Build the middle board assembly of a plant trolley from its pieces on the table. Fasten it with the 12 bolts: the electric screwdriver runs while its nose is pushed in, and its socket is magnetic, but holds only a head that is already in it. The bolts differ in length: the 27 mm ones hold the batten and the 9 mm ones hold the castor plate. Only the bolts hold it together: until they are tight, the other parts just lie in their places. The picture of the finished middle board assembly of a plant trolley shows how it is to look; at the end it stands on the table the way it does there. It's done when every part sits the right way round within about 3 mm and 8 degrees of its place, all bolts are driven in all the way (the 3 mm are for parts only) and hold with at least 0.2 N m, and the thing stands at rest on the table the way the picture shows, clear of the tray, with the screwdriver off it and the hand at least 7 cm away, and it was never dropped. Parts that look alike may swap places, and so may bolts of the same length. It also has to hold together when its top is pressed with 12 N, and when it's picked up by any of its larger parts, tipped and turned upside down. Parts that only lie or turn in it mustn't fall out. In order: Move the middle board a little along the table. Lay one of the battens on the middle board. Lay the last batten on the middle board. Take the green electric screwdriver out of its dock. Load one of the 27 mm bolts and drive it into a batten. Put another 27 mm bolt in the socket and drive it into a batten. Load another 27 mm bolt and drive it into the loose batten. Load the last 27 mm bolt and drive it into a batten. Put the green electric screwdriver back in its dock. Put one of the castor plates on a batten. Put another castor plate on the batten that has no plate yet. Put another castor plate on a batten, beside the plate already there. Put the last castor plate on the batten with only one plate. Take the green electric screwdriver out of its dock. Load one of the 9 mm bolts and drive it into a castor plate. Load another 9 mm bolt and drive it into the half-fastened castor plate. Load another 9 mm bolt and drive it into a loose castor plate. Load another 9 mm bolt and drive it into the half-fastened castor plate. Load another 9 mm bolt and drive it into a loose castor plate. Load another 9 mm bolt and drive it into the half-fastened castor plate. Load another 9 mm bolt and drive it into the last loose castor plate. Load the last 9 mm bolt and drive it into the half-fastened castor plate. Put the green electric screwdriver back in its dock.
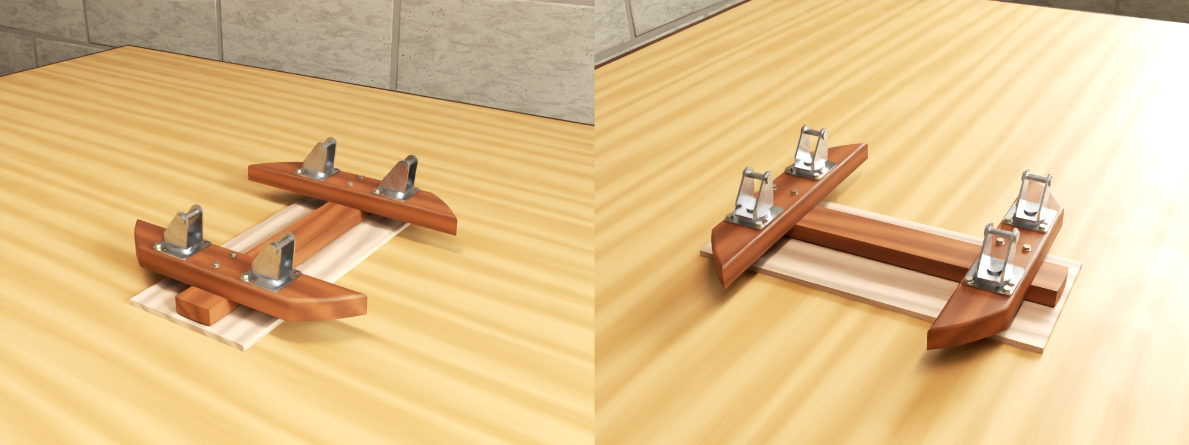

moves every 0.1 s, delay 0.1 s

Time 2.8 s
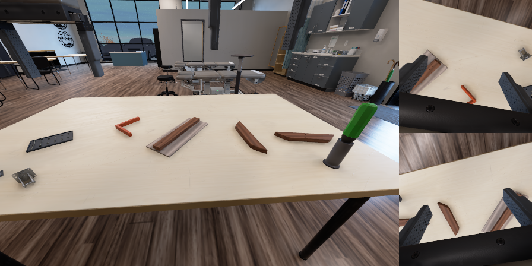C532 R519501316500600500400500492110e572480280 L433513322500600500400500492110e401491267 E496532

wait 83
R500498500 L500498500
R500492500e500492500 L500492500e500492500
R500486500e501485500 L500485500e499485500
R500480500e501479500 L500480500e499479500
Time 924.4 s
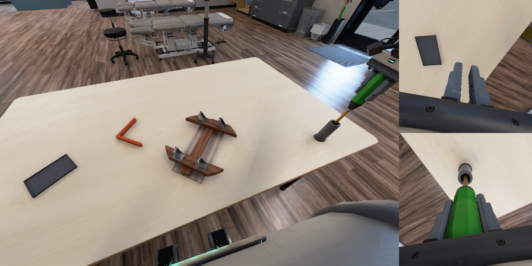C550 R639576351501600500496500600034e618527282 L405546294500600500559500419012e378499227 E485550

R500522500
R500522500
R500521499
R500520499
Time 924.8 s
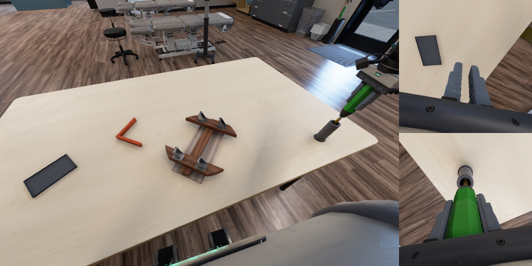C551 R639585351501600500496500600034e618528281 L405546294500600500559500419012e378499227 E485550

R500518500
R500514501
R500511500
R500508499
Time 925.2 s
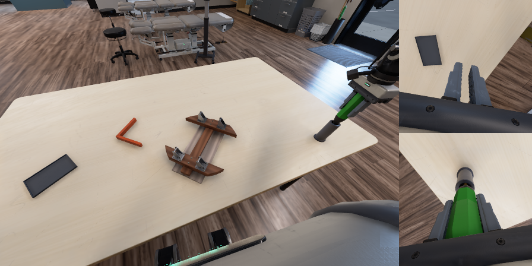C551 R639593351501600500496500600034e618530282 L405546294500600500559500419012e378499227 E485550

R500505500
R500503500
R499502500
hold
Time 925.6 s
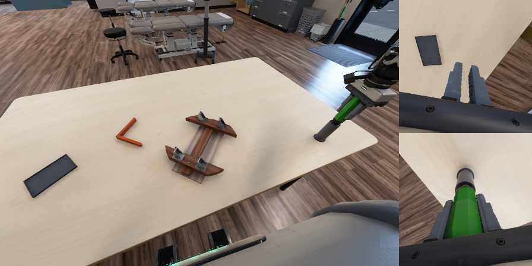C550 R639595351501600500496500600034e618531282 L405546294500600500559500419012e378499227 E485550

hold
hold
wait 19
R500501500501500501526
hold
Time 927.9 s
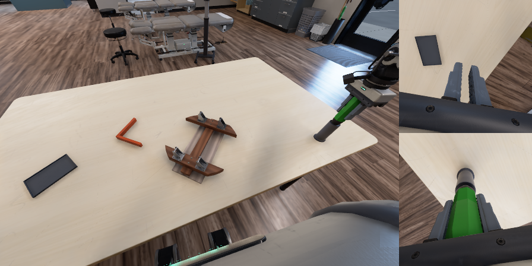C550 R639596351501600500496500600048e618531282 L405546294500600500559500419012e378499228 E485550

hold
hold
R500500500
R500496500
R500491500
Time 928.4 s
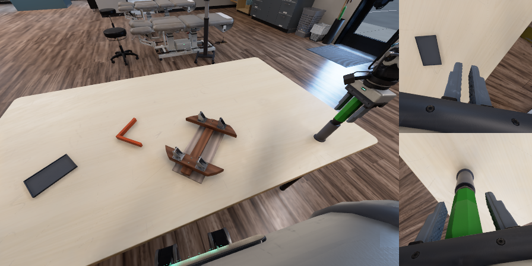C550 R639596351500600500496500600060e618531282 L405546294500600500559500419012e378499228 E485550

R500484499
R500477500
R500469501
R500464500
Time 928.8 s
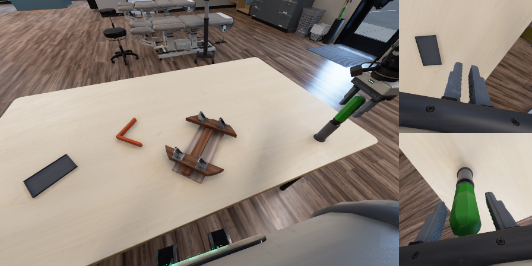C550 R639585351500600501496499600060e619529281 L405546294500600500559500419012e378499228 E485550

R500466500
R500471500
R500478500499500500500
R500485500
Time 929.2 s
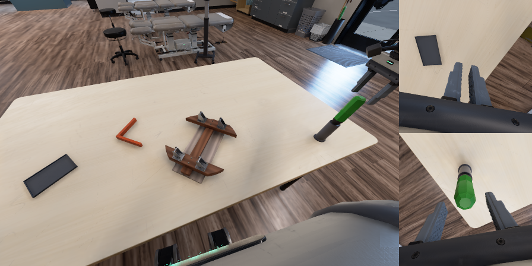C550 R639573351500600500496500600060e618527282 L405546294500600500559500419012e378499228 E485550

R500493500
hold
hold
hold
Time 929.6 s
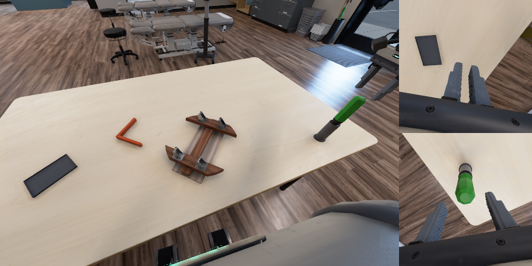C550 R639571351500600500496500600060e618526283 L405546294500600500559500419012e378499228 E485550

hold
R500500500
hold
hold
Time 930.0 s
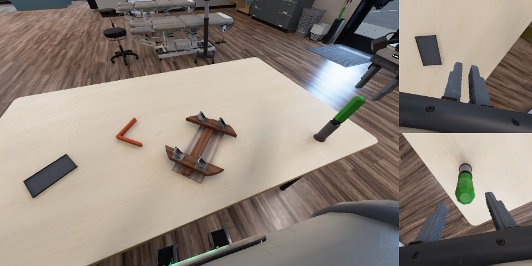C550 R639571351500600500496500600060e618526283 L405546294500600500559500419012e378499228 E485550

hold
hold
hold
hold
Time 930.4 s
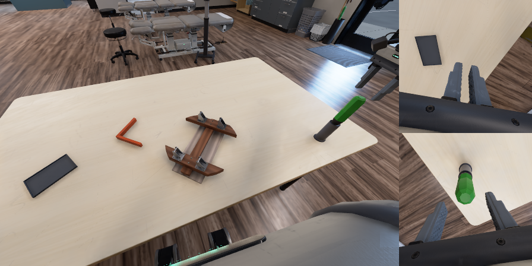C550 R639571351500600500496500600060e618526283 L405546294500600500559500419012e378499228 E485550

done
